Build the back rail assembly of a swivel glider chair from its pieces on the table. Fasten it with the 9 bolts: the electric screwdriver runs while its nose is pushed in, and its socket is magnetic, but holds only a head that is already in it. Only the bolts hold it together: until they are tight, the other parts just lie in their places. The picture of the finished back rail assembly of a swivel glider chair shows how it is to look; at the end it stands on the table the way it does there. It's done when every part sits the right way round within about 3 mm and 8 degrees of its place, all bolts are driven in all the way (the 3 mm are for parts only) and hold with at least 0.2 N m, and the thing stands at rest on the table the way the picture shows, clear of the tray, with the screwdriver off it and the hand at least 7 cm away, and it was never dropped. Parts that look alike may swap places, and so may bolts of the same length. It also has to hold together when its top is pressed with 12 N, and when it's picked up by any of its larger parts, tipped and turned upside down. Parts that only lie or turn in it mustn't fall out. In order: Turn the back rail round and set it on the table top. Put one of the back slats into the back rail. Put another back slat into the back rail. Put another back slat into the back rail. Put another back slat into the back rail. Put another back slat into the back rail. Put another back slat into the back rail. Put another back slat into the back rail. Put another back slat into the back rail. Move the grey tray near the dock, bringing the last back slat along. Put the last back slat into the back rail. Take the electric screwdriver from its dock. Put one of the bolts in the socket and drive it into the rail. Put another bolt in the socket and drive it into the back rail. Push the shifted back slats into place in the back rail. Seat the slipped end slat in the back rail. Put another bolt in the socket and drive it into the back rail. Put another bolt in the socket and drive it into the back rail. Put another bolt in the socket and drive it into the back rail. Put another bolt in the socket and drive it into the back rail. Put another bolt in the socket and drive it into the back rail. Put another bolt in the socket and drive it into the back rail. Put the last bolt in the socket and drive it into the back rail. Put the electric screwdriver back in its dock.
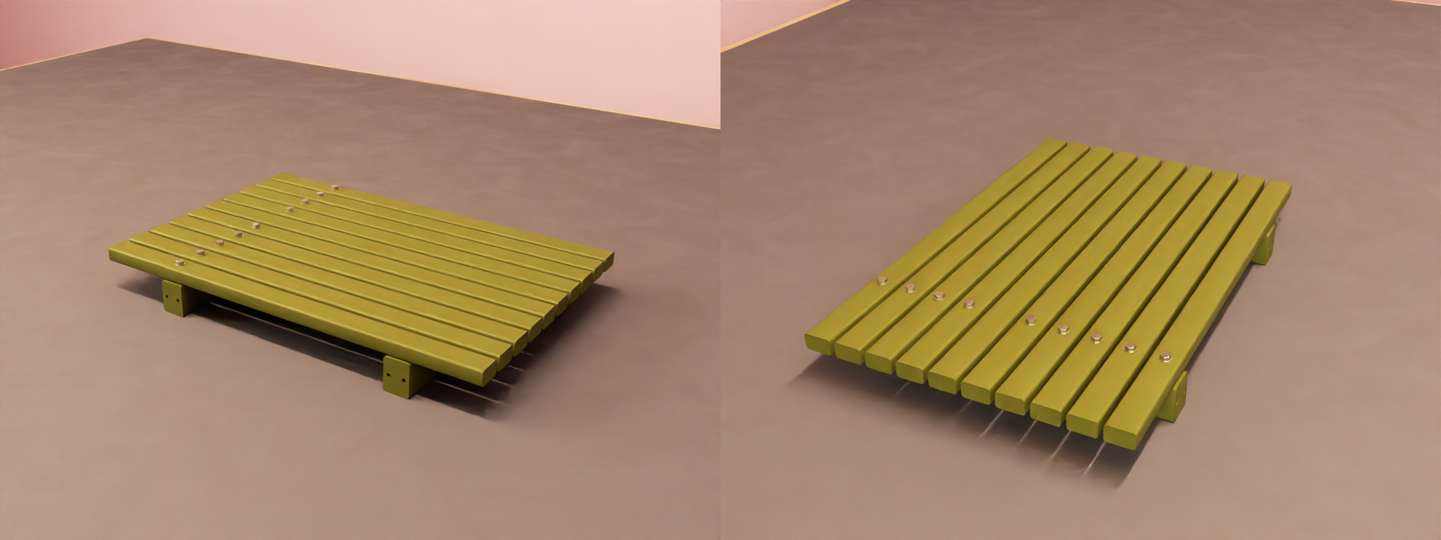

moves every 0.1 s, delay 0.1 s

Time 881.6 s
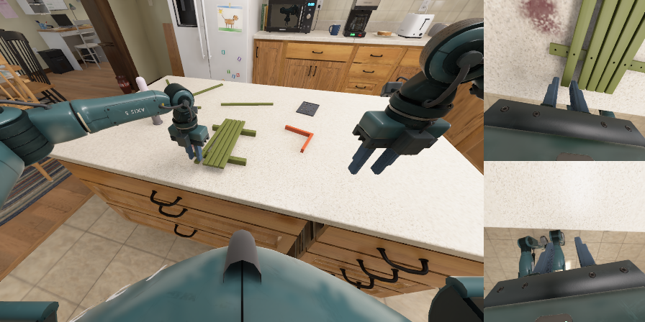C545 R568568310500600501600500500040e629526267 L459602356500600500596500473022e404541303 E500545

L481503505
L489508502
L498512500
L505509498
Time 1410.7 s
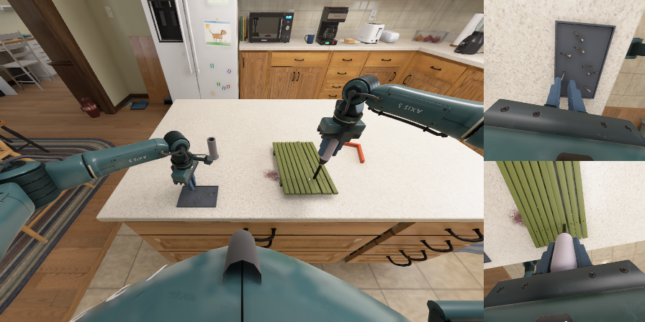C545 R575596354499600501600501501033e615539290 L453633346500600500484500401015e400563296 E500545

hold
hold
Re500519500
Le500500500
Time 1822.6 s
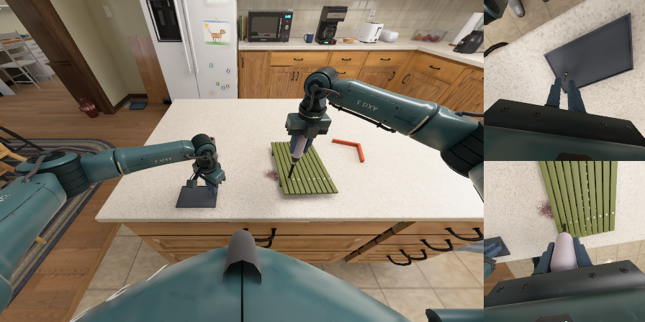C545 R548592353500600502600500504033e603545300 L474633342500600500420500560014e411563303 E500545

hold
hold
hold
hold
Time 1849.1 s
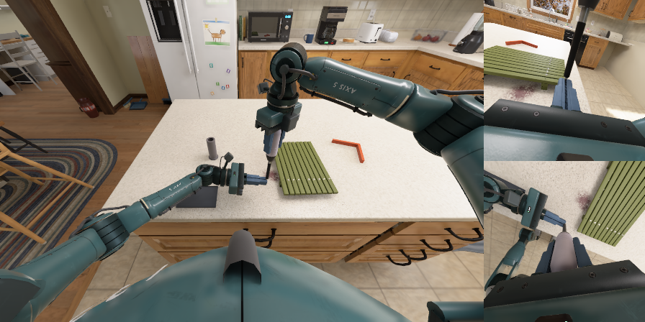C545 R524579341499600501579500561033e590539307 L524617341599512497497500400002e423596286 E500545

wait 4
R500500500
R500499500499502500500
R500499500499512500500e500496500
R499500499500522500500
R500500499500529500500
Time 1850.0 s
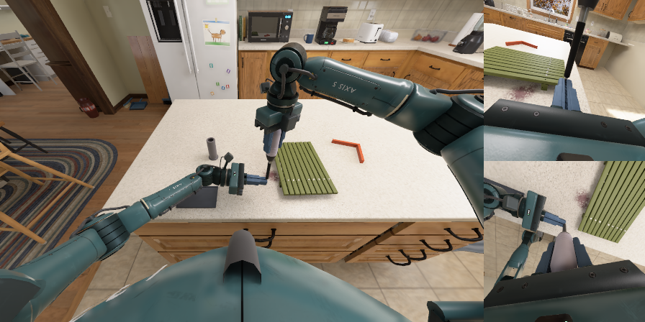C545 R524579341499600501588500547033e590538307 L525617341599512497497500400002e423596286 E500545

R500501499500532500500
R500500500499533500500
R500500500499532500500
R500500499500532500500
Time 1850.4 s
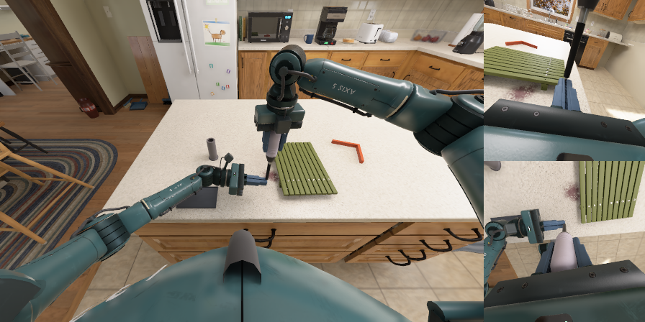C545 R524580341499600501600501507033e590538307 L525618341599512497497500400002e423597286 E500545

R500500499500533500500
R500499500500533500500
R499499500499533500500
R499499500499533500500
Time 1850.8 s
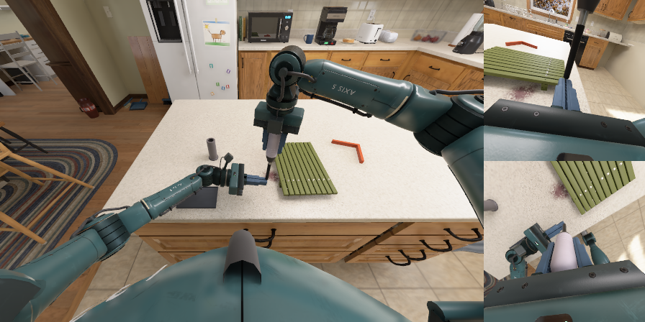C545 R524580341500600502591501459033e590538307 L525617341599512497497500400001e423597286 E500545

R500499499500529500500
R500499499500509500500
R500499499499490500500
R500500500499488500500
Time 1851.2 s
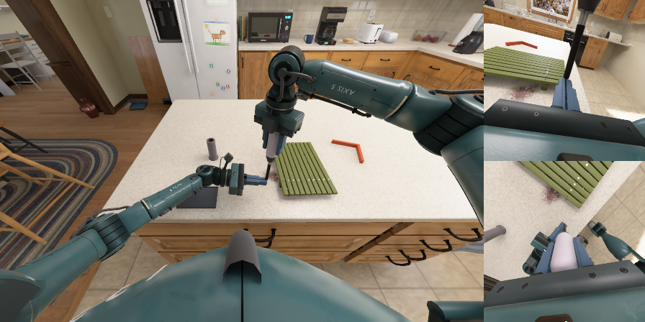C545 R524580341500600502578501438033e590538307 L525617341599512497497500400001e423597286 E500545

hold
hold
hold
hold
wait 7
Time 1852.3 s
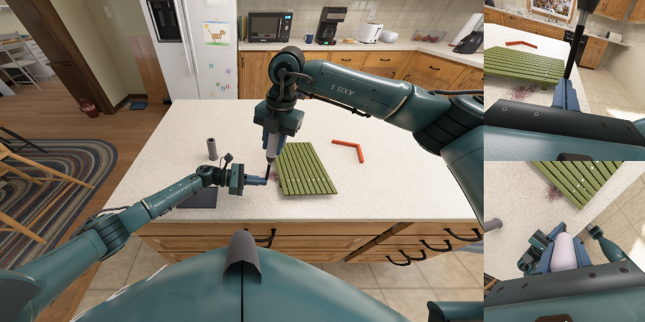C545 R524580341500600502583501444033e590538307 L525617341599512497497500400001e423597286 E500545

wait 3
L500500500500500500514
L500500500500500500506
R500501500
hold
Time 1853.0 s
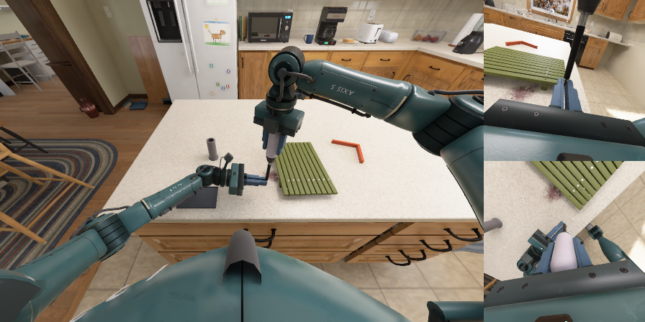C545 R524580341500600501583501444033e590538307 L525617341599512497497500400004e423596286 E500545

L500500500500500500506
hold
hold
hold
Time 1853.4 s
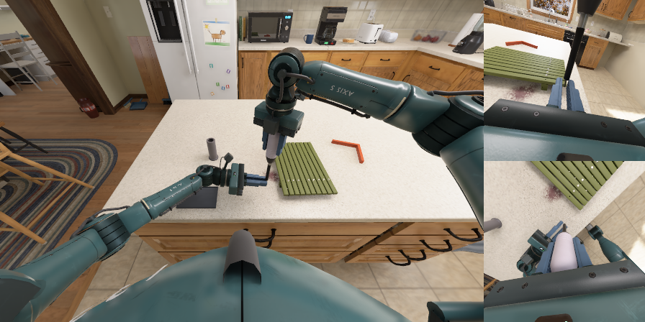C545 R524581341500600501583501444033e590539307 L524617341599512497497500400010e423596286 E500545

hold
R500494500
R500488500
R500482500500499500500 L492499499500500501500
R502480500500497500500 L482496498499500502504
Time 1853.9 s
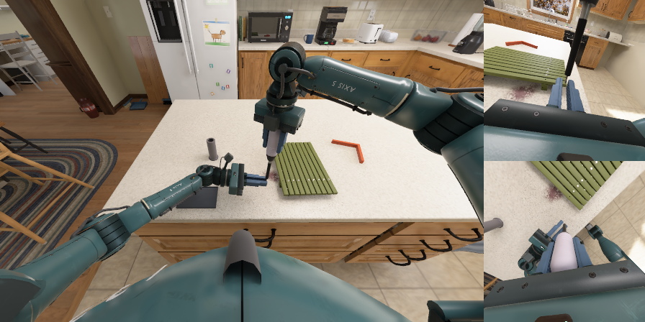C545 R524578341500600501583501444033e590538307 L524617341599512497497500400010e423596286 E500545

R509490505500491500500 L472490494495504506500
R518504511500484500500 L465482488491508512504
R524514514500479500500 L461477484488509518500
R525516513501477500500 L459476482486508522504
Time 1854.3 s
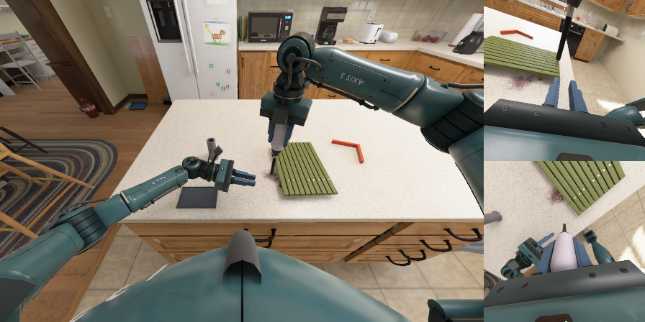C545 R529576344500600501591501459033e592536307 L512612338596524488490490401018e412590287 E500545

R525515512500477500500 L458476482485505524500
R524515513500478500500 L458476482485502526504
R521515512500481500500 L458477482485497528500
R517514510500484500500 L457477483486493530504
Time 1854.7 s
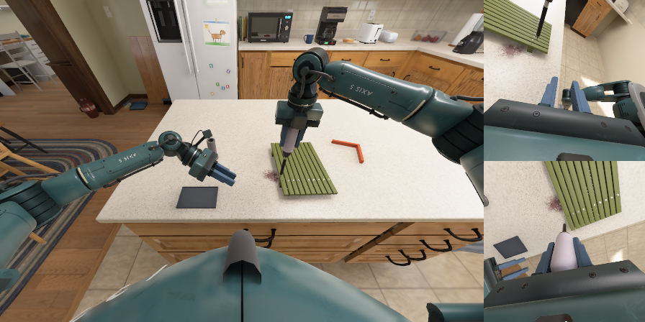C545 R539583350499600501600501491033e598540304 L494602330582552476494466406026e397571290 E500545

R511511507501490500500 L456477483487489530500
R505509502 L456476485489485530504
R501505500500499500500 L457475486490480530500
L457474486491477529504
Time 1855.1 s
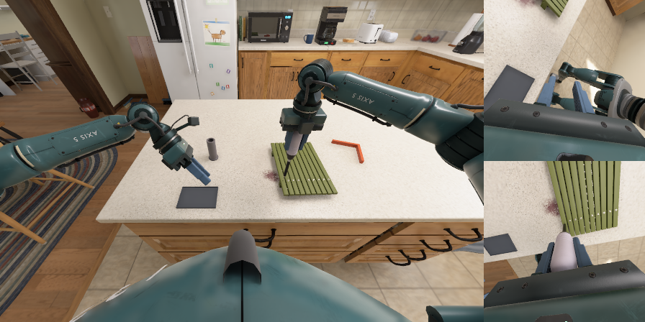C545 R543588352499600501600501503033e600543302 L473591323554581478535455418034e386550286 E500545

L458474486493474527500
L458474486496472525500
L459474486497470524500
L460475486498468522500e489478482
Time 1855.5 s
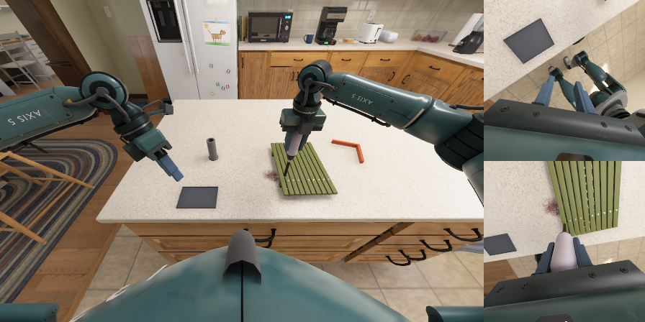C545 R543588352499600501600501503033e600543302 L456580317528595489578470445038e380539279 E500545

Re500498500 L461476487500467520500
L462476489502467517505
L467478491503471514500
L474484492502477511500
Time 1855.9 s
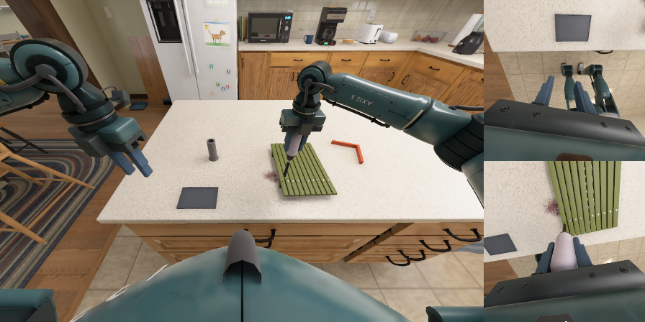C545 R543589352499600501600501503033e600543302 L440571312507600499599493488043e375532271 E500545

L485490495501486507497
hold
hold
L500500500
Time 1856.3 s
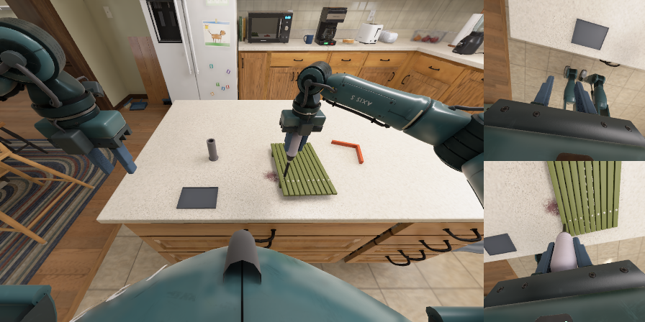C545 R543589352499600501600501503033e600543302 L436568311501600500600499500040e375531270 E500545

hold
hold
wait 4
L500500500500500501500
hold
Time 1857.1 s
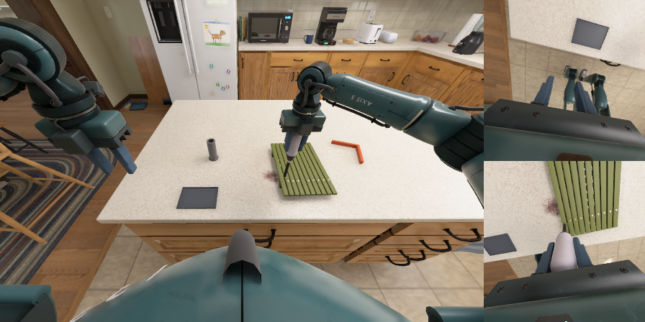C545 R543589352499600501600501503033e600543302 L436568311500600500600500500040e375531270 E500545

hold
hold
hold
hold
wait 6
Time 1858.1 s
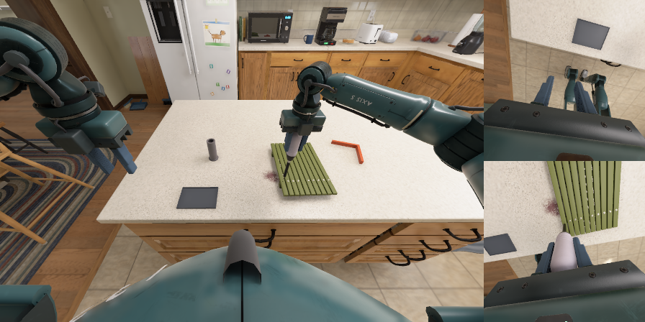C545 R543589352499600501600501503033e600543302 L436568311500600500600500500040e375531270 E500545

R500500500
R500503500
R499506501
R499507501
R499505500
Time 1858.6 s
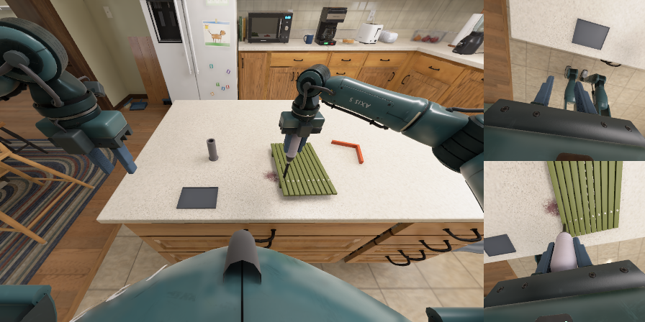C545 R543591353499600501600501503033e600544302 L436568311500600500600500500040e375531270 E500545

R500503500
R500500500
hold
hold
hold
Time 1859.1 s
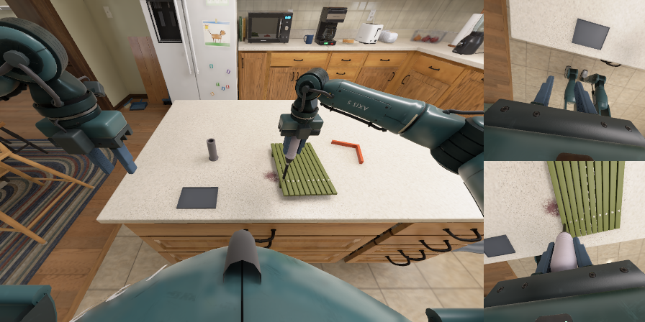C545 R543592353499600501600501503033e600545302 L436568311500600500600500500040e375531270 E500545

hold
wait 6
R501500500
hold
R501500500
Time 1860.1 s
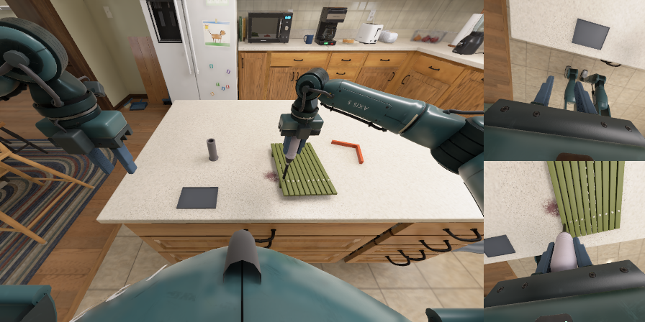C545 R543593353499600501600501503033e600545302 L436568311500600500600500500040e375531270 E500545

R500501500
hold
R499501500
R500502500
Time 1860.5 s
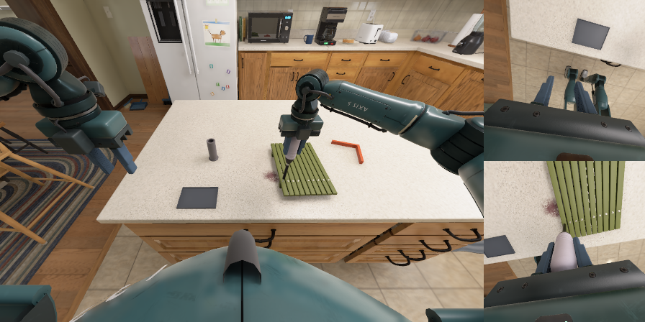C545 R543593353499600501600501503033e600545302 L436568311500600500600500500040e375531270 E500545

R500503500
R500502500
R500501500
hold
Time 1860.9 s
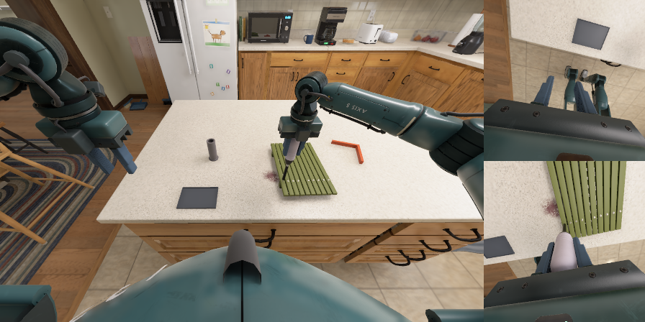C545 R543595353499600501600501503033e600546302 L436568311500600500600500500040e375531270 E500545

hold
hold
hold
hold
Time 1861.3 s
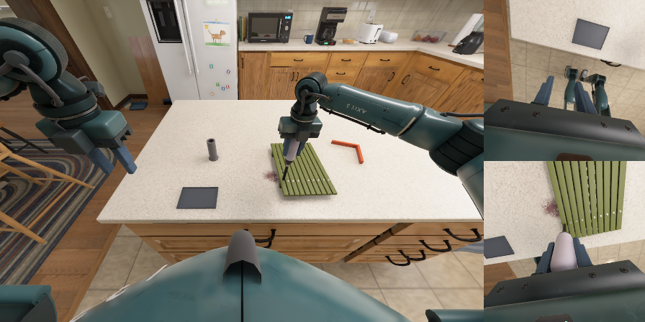C545 R543595353499600501600501503033e600546302 L436568311500600500600500500040e375531270 E500545

hold
hold
hold
hold
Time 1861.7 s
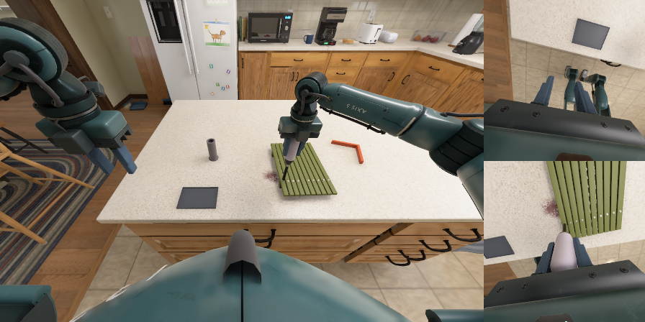C545 R543595353499600501600501503033e600546302 L436568311500600500600500500040e375531270 E500545

hold
hold
hold
R500502500
